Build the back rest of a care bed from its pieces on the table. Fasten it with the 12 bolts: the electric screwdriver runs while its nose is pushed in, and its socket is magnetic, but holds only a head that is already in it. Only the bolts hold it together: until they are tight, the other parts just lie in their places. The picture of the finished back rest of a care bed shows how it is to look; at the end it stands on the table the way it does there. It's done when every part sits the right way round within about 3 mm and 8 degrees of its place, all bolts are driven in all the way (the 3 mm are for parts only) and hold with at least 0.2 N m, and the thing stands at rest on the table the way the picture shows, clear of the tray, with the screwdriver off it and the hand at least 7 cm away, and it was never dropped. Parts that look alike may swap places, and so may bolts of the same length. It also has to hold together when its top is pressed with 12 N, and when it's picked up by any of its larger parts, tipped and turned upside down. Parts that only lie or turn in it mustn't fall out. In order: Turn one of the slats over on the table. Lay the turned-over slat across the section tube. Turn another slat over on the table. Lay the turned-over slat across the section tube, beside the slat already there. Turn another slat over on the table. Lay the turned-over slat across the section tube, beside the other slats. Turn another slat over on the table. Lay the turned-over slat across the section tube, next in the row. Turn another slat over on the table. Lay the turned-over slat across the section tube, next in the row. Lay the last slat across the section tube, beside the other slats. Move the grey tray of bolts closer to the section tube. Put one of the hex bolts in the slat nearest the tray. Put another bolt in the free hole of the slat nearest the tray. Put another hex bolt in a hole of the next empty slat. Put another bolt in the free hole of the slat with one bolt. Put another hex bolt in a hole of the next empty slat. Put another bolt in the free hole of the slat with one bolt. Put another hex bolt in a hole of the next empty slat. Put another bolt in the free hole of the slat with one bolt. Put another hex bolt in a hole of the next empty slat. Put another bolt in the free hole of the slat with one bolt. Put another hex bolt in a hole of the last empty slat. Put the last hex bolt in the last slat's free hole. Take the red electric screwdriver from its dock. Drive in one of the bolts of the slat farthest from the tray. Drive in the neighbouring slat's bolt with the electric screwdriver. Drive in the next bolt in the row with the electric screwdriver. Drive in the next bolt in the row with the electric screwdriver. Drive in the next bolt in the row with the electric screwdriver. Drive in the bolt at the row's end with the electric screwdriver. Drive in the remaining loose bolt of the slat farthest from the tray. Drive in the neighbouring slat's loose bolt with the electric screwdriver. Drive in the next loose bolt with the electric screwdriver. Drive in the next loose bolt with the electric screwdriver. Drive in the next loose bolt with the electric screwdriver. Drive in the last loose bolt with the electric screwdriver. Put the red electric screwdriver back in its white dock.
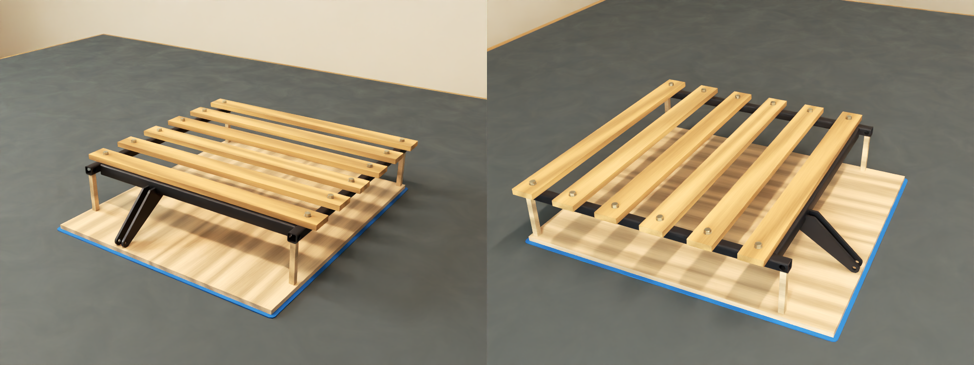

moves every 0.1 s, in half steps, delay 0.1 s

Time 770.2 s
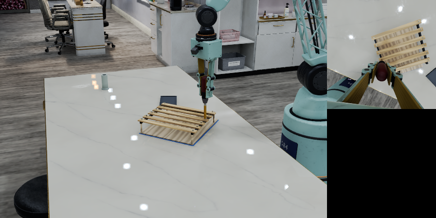C522 R546646658503600501442500582032e622473656

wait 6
R500502500
R500504500
R502508499
R503510501
R501510502
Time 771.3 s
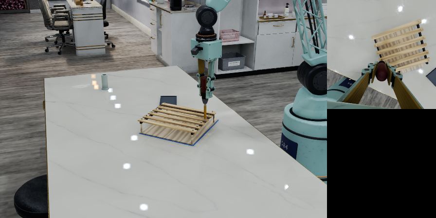C522 R546647658502600501442500582032e621473656

hold
hold
hold
R500508500
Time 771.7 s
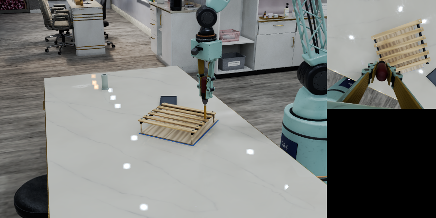C522 R546647658503600501442501582032e621473657

hold
hold
hold
hold
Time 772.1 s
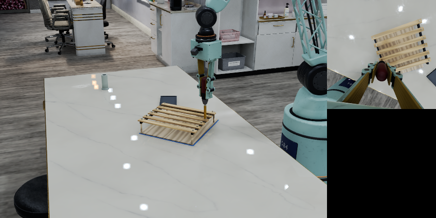C522 R546647658503600501442501582032e621473657

hold
hold
hold
hold
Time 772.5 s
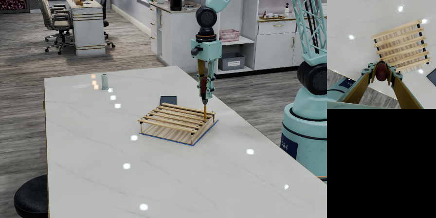C522 R546647658503600501442501582032e621473657

hold
hold
hold
hold
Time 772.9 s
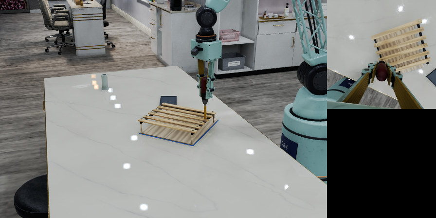C522 R546647658503600501442501582032e621473657

hold
hold
hold
R498504501
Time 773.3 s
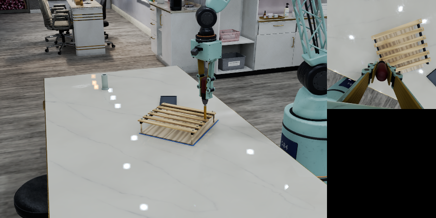C522 R546647658503600501442501582032e621473657

hold
hold
R500506500
hold
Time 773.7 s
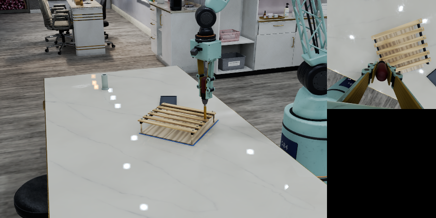C522 R546647658503600501442501582032e620473657

hold
R500506500
hold
hold
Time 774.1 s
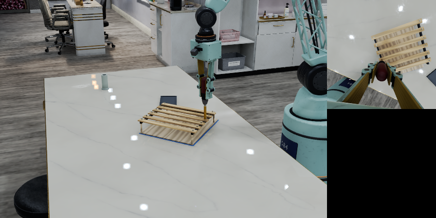C522 R546648658503600501442501582032e620473657

hold
hold
R498506501
hold
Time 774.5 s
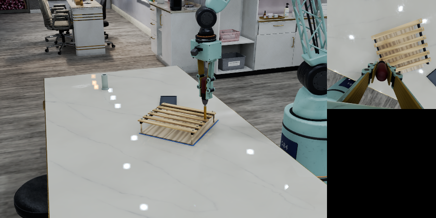C522 R546648658503600501442501582032e620473657

R501506502
hold
R502506499
hold
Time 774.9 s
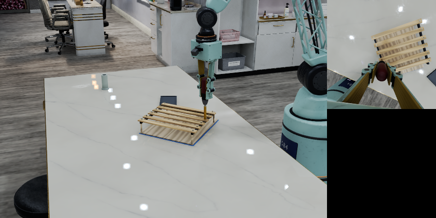C522 R546648658502600501442501582032e620473657

hold
R500506500
hold
hold
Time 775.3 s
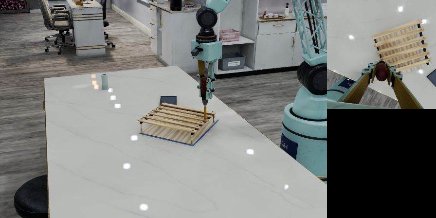C522 R546648658503600501442501582032e620473657

hold
R500508500
hold
R501506502
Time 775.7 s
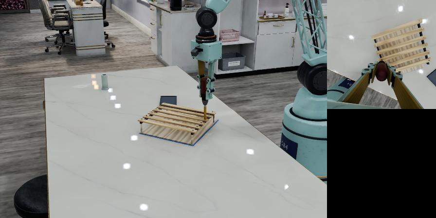C522 R546648658503600501442501582032e620473656

hold
hold
R500504500
R500502500
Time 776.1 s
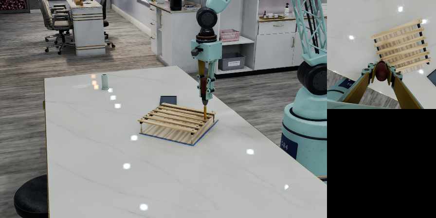C522 R546648658503600501442501582032e620473657

R500500500
R500498500
hold
R501500502
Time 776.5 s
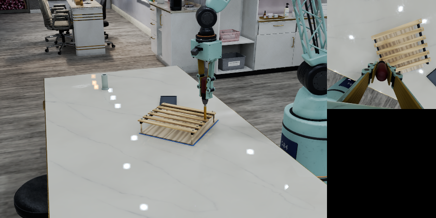C522 R546647658503600501442501582032e621473657

hold
hold
hold
hold
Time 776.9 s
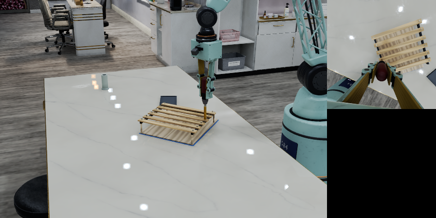C522 R546647658503600501442501582032e621473657

hold
hold
hold
hold
hold
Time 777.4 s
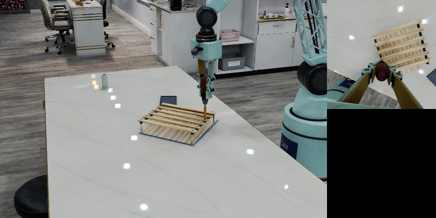C522 R546647658503600501442501582032e621473657

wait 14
R500494500
R501486502
R504478507
R509476516
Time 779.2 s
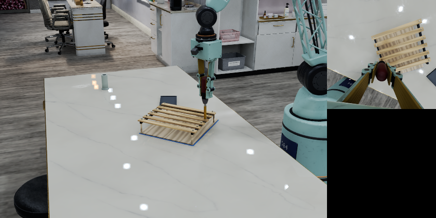C522 R546646658503600501442501582032e622473657

R519484531
R524494539
R519504535
R511506524
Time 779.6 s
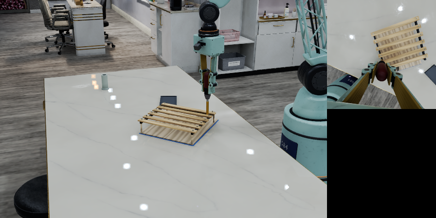C522 R550643664503600500442501582032e627471659

R502504512
hold
hold
hold
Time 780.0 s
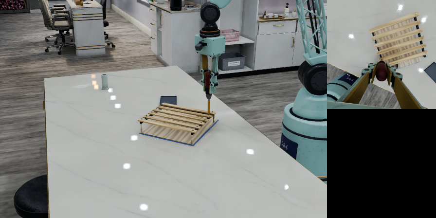C522 R551644668503600501442501582032e627471660

hold
hold
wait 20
R503502501
R504504503
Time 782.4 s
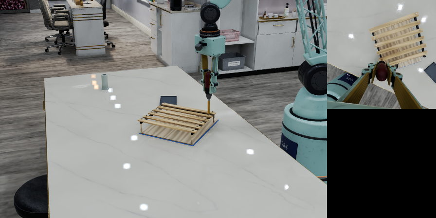C522 R551644667503600501442501582032e627471660

R501504502
R500502500
R500502500
R501502502
